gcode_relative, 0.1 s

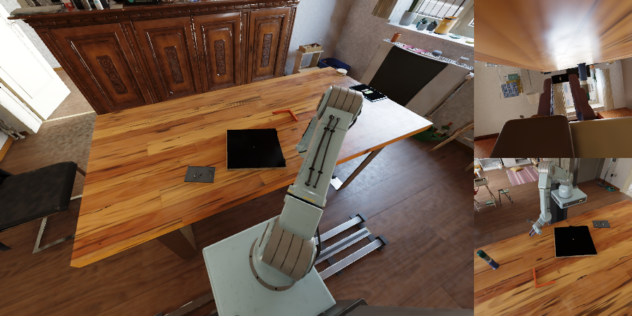R 411 -513 44, 11 -81 -57, 99 14 0, 23. Base. Camera 11 155 737, 59 -25 -77, -39 -92 0

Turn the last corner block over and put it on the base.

G91 G1 X-0.3 Y0.1 Z1.2 A1.1 B0.1 C-0.7 S0.3
